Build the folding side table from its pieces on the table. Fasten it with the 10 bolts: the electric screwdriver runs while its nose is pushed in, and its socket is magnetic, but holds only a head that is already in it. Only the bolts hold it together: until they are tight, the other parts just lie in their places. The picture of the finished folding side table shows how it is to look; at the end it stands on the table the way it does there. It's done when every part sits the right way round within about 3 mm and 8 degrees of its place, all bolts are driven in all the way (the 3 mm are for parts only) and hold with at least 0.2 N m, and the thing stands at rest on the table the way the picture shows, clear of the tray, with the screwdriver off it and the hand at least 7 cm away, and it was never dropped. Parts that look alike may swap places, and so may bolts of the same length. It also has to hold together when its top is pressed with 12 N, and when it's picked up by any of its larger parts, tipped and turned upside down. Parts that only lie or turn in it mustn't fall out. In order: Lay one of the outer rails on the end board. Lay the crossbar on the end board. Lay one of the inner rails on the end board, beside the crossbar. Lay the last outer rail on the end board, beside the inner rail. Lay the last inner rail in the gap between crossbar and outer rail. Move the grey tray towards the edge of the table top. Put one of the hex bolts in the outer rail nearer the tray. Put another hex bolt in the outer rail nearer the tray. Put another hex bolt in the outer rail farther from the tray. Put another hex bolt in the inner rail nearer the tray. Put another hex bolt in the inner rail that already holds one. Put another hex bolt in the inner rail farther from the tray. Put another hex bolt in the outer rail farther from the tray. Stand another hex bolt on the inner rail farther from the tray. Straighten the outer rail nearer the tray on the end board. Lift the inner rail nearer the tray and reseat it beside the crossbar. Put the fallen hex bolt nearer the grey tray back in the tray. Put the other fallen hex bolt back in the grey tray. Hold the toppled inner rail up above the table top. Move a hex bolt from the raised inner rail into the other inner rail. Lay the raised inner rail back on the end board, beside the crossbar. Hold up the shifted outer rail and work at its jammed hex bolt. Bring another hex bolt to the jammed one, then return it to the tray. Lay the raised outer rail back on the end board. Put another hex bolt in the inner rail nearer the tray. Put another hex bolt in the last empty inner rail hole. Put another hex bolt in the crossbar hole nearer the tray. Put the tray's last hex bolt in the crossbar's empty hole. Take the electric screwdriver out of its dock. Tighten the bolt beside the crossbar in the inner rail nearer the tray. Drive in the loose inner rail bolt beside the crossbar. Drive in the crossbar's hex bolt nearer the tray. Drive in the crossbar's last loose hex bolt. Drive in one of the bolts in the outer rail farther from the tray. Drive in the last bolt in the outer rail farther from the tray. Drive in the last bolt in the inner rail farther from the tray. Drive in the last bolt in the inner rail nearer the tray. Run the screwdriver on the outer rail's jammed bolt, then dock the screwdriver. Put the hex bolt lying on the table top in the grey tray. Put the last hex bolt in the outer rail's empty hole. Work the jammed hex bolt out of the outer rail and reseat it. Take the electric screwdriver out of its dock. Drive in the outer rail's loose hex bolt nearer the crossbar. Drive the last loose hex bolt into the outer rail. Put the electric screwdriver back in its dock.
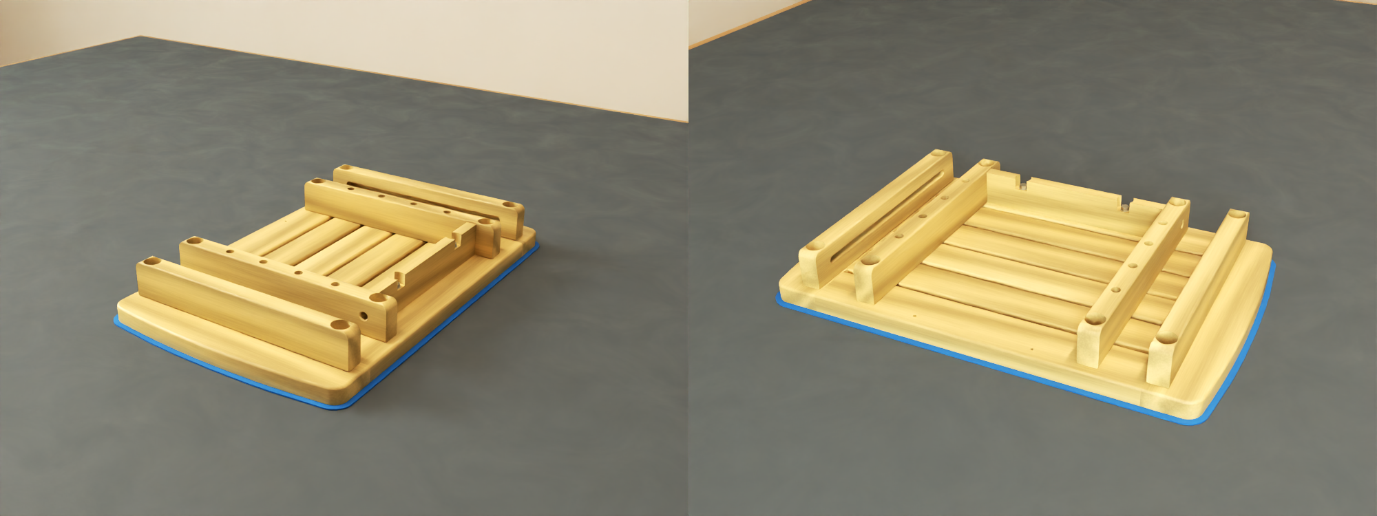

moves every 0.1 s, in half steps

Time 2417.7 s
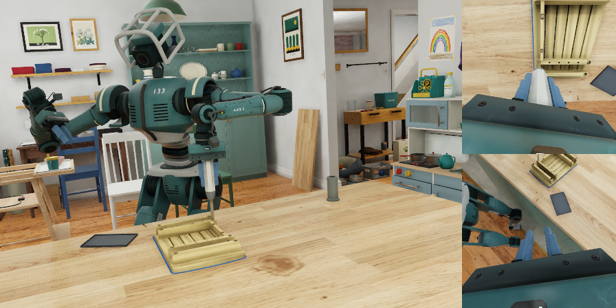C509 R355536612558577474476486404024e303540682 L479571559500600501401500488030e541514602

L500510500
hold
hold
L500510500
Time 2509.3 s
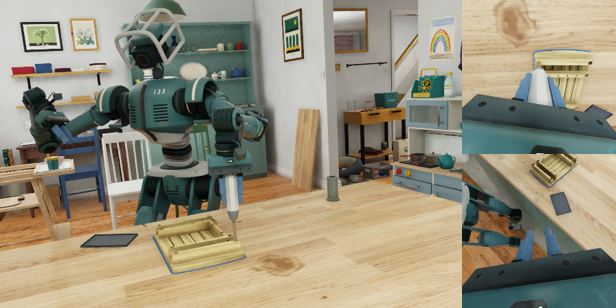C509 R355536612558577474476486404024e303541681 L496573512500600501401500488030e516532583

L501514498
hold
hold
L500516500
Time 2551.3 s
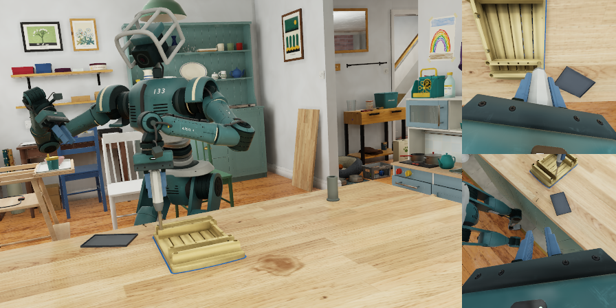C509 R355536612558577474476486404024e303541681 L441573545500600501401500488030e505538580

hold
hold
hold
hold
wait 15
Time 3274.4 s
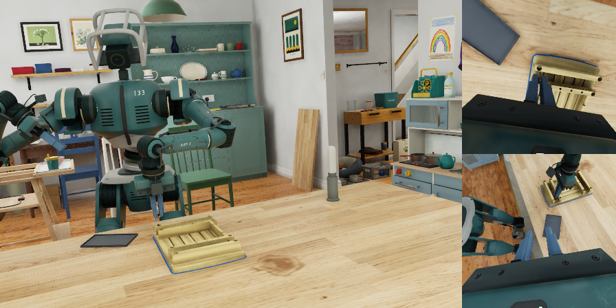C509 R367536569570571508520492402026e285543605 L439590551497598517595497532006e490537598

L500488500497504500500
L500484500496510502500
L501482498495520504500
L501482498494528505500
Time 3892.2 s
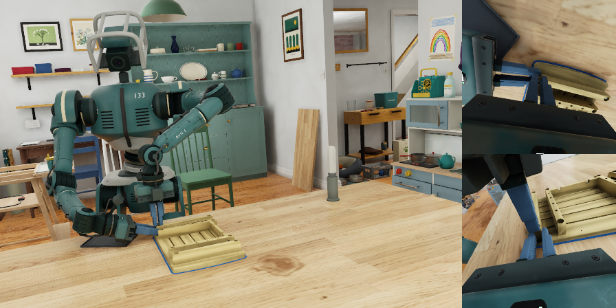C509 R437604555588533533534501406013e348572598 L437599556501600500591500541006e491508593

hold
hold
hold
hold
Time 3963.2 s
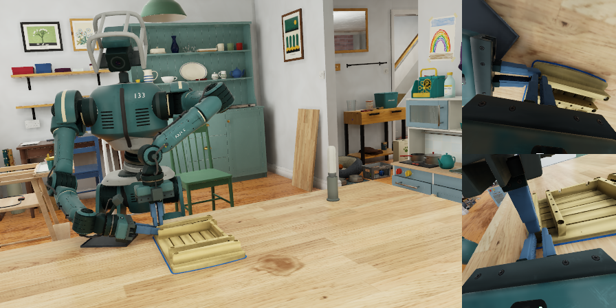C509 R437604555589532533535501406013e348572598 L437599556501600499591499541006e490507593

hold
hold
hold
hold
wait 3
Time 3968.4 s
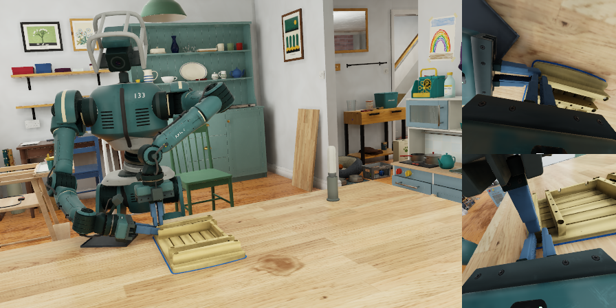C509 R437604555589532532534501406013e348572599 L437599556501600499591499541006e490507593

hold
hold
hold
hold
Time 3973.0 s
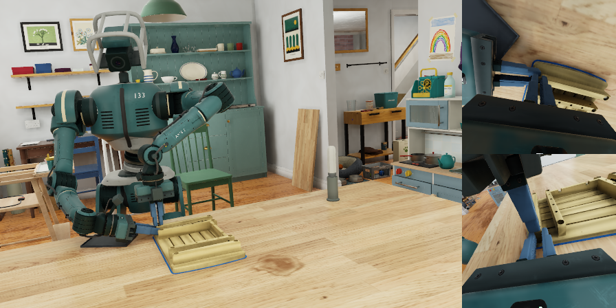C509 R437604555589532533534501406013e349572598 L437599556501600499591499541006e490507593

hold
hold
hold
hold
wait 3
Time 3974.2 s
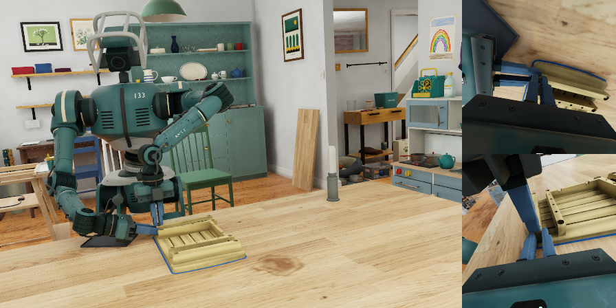C509 R437604555589532533534501406013e349572598 L437599556501600499591499541006e490507593

hold
hold
hold
hold
hold
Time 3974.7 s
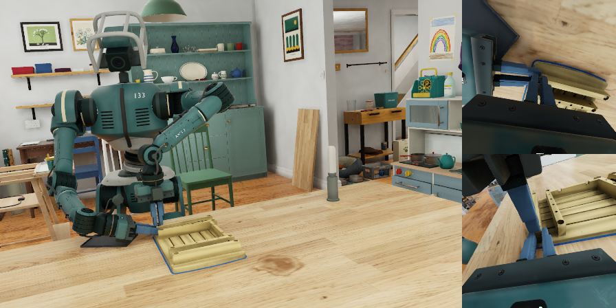C509 R437604555589532533534501406013e349572598 L437599556501600499591499541006e490507593

hold
hold
hold
hold
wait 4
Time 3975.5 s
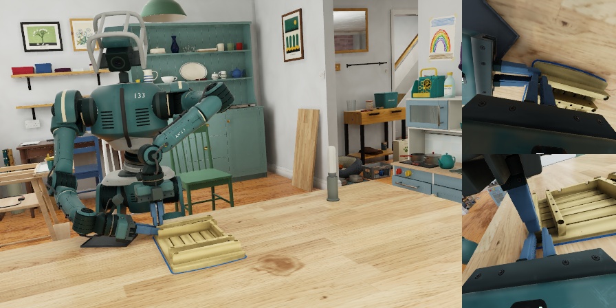C509 R437604555589532533534501406013e349572598 L437599556501600499591499541006e490507593

hold
hold
hold
hold
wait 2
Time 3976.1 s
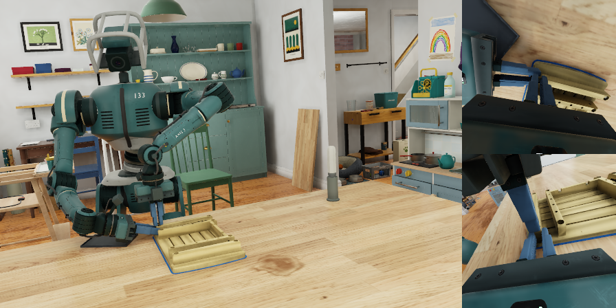C509 R437604555589532533534501406013e349572598 L437598556501600499591499541006e490507593

hold
hold
hold
hold
hold
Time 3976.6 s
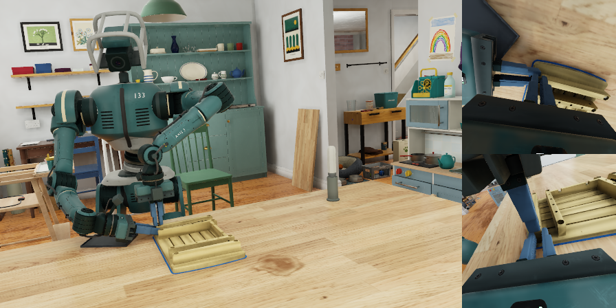C509 R437604555589532533534501406013e349572598 L437598556501600499591499541006e490507593

hold
hold
hold
hold
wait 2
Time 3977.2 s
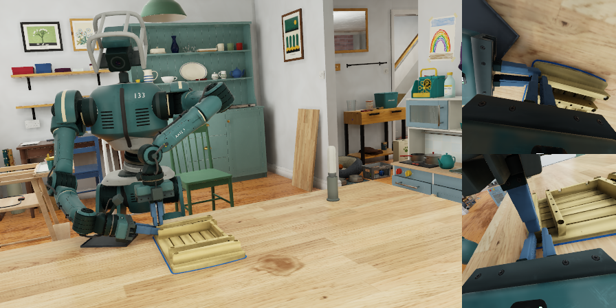C509 R437604555589532533534501406013e349572598 L437598556501600499591499541006e490507593

hold
hold
hold
hold
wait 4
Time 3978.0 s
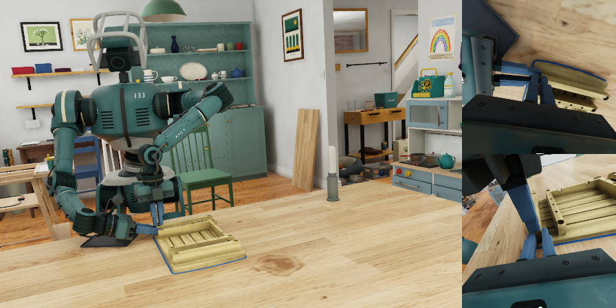C509 R437604555589532533534501406013e349572598 L437598556501600499591499541006e490507593

hold
hold
hold
hold
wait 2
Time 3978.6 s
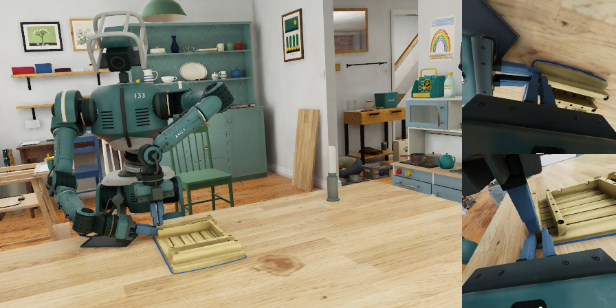C509 R437604555589532533534501406013e349572598 L437598556501600499591499541006e490507593

hold
hold
hold
hold
hold
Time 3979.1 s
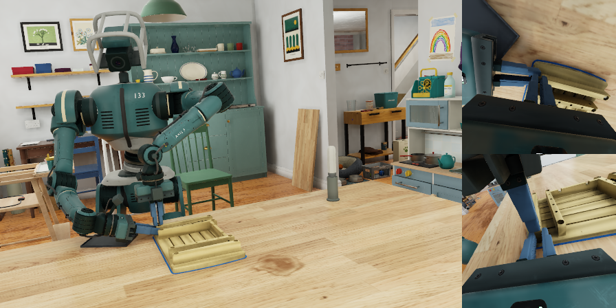C509 R437604555589532533534501406013e349572598 L437598556501600499591499541006e490507593

hold
hold
hold
hold
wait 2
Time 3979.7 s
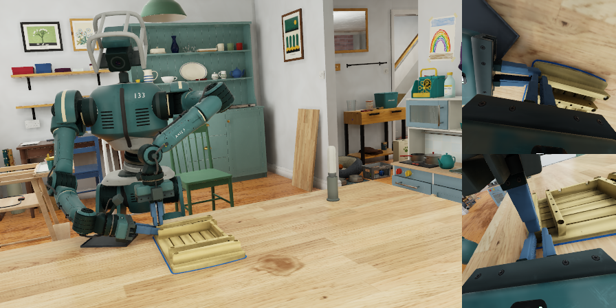C509 R437604555589532533534501406013e349572598 L437598556501600499591499541006e490507593

hold
hold
hold
hold
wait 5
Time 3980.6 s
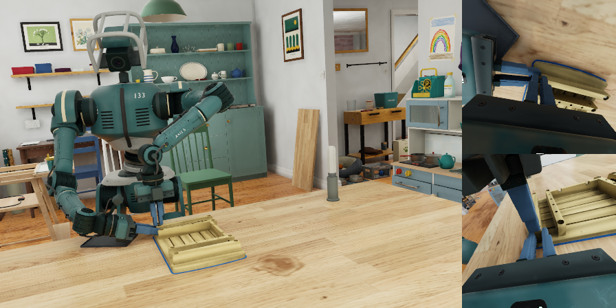C509 R437604555589532533534501406013e349572598 L437598556501600499591499541006e490507593

hold
hold
hold
hold
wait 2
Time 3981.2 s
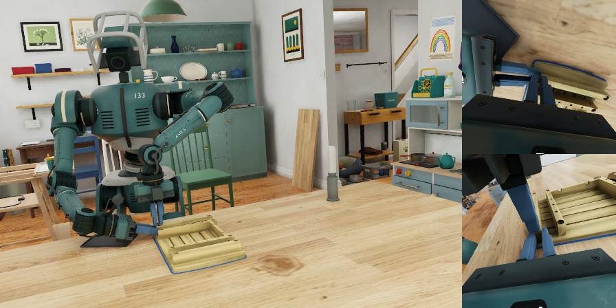C509 R437604555589532533534501406013e349572598 L437598556501600499591499541006e490507593

hold
hold
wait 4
L500494500
R498516503
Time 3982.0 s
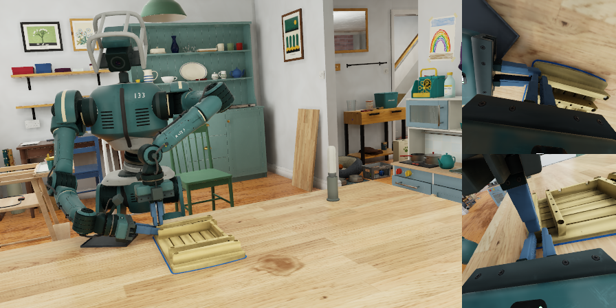C509 R437604555589532533534501406013e349572598 L437598556501600499591499541006e490507593

hold
hold
hold
hold
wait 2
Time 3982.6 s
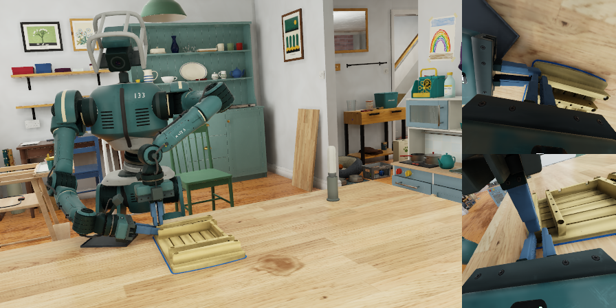C509 R437604555589532533534501406013e348572598 L437598556501600499591499541006e490507593

hold
hold
hold
hold
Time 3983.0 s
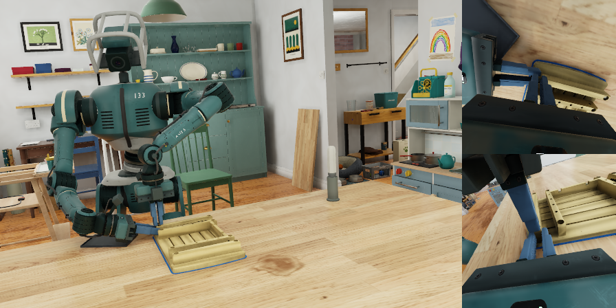C509 R437604555589532533534501406013e348572598 L437598556501600499591499541006e491507593

hold
hold
hold
hold
hold
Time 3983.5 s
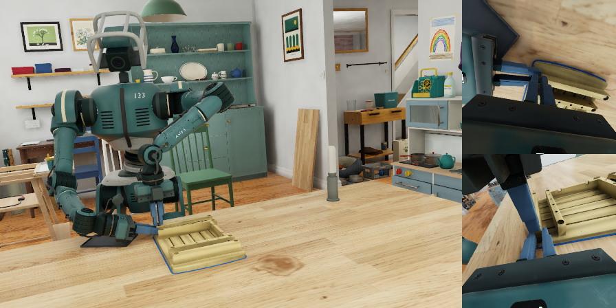C509 R437604555589532533534501406013e348572598 L437598556501600499591499541006e491507593

hold
hold
hold
hold
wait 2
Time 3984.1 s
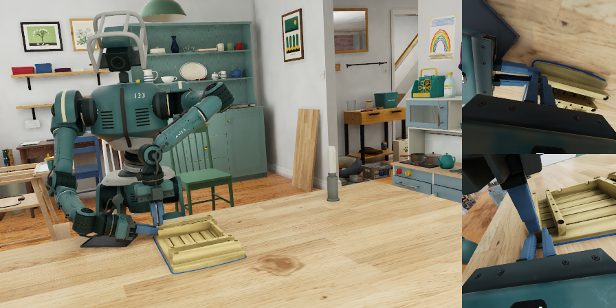C509 R437604555589532533534501406013e348572598 L437598556501600499591499541006e490507593

hold
hold
hold
hold
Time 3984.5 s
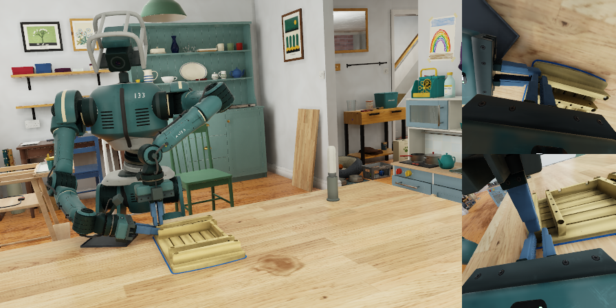C509 R437604555589532533534501406013e348572598 L437598556501600499591499541006e491507593

hold
hold
hold
hold
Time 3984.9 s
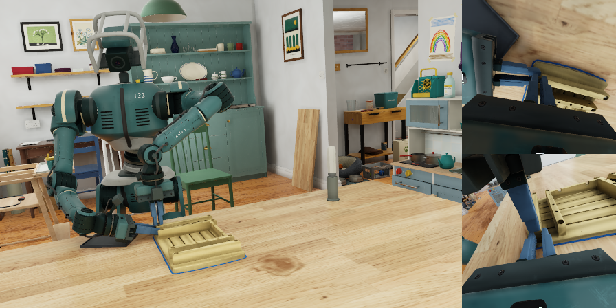C509 R437604555589532533534501406013e348572598 L437598556501600499591499541006e490507593

hold
hold
hold
hold
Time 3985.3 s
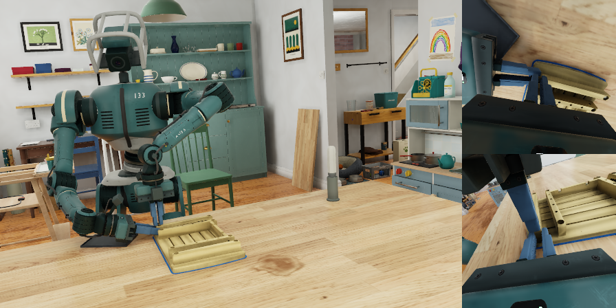C509 R437604555589532533534501406013e348572598 L437598556501600499591499541006e490507593

hold
hold
hold
hold
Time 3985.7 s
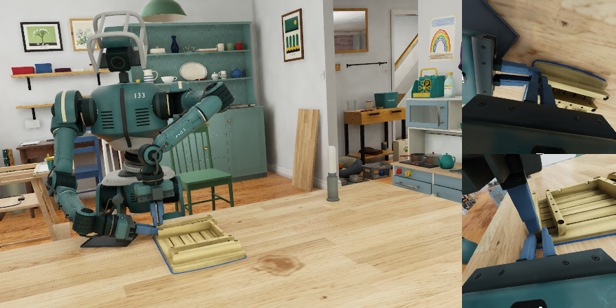C509 R437604555589532533534501406013e348572598 L437598556501600499591499541006e491507593

hold
hold
hold
hold
hold
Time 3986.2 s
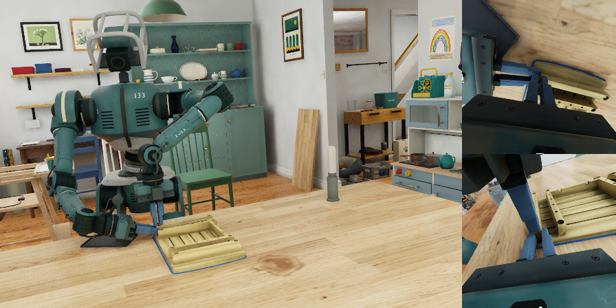C509 R437604555589532533534501406013e348572598 L437598556501600499591499541006e490507593

hold
hold
hold
hold
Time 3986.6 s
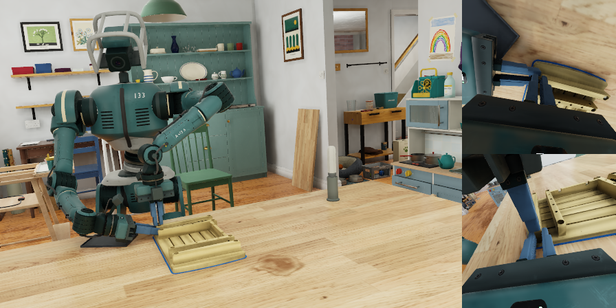C509 R437604555589532533534501406013e348572598 L437598556501600499591499541006e490507593

hold
hold
hold
hold
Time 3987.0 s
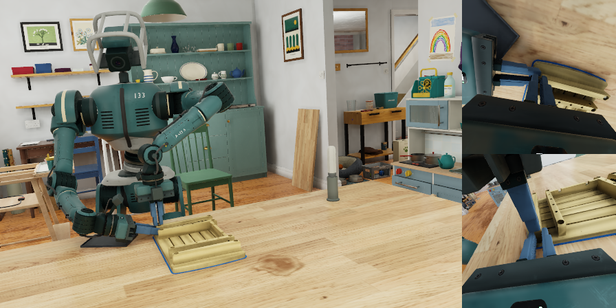C509 R437604555589532533534501406013e348572598 L437598556501600499591499541006e490507593

hold
hold
hold
hold
hold
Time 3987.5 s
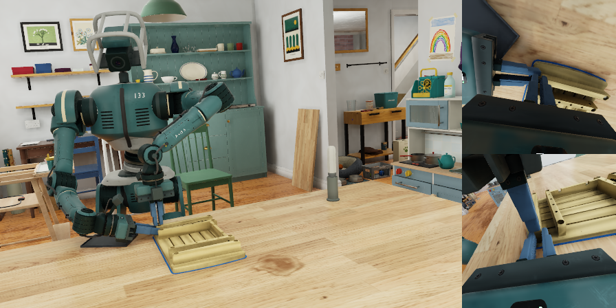C509 R437604555589532533534501406013e348572598 L437598556501600499591499541006e491507593

hold
hold
L500494500
R499514502
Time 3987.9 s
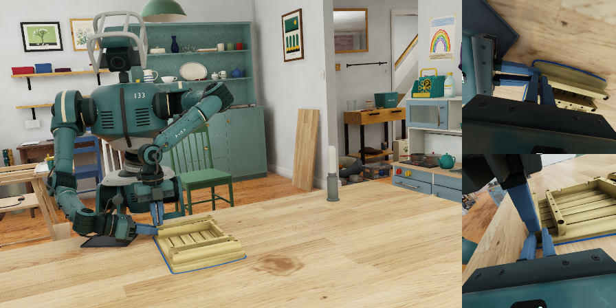C509 R437604555589532533534501406013e348572598 L437598556501600499591499541006e491507593

hold
hold
hold
hold
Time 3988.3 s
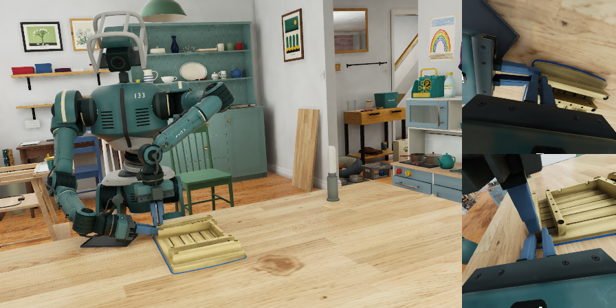C509 R437604555589532533534501406013e348572598 L437598556501600499591499541006e491507593

hold
hold
hold
hold
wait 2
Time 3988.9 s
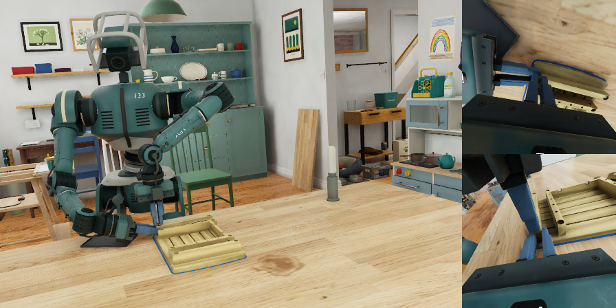C509 R437604555589532533534501406013e348572598 L437598556501600499591499541006e491507593

hold
hold
hold
hold
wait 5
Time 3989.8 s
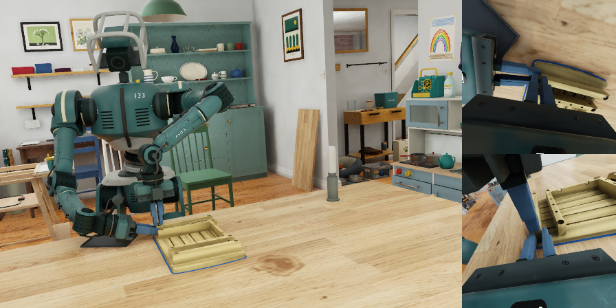C509 R437604555589532533534501406013e349572598 L437598556501600499591499541006e491507593

hold
hold
hold
hold
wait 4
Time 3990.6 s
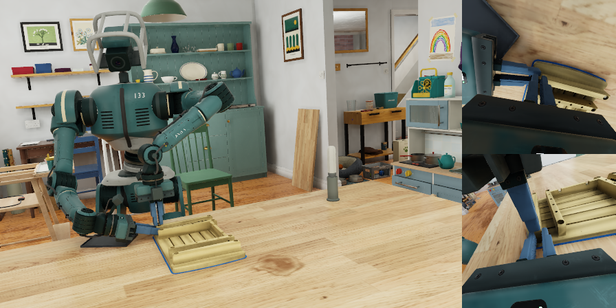C509 R437604555589532533534501406013e349572598 L437598556501600499591499541006e491507593

hold
hold
hold
hold
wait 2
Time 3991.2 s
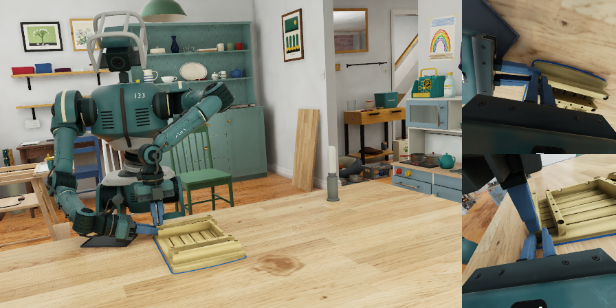C509 R437604555589532533534501406013e349572598 L437598556501600499591499541006e491507593

hold
hold
hold
hold
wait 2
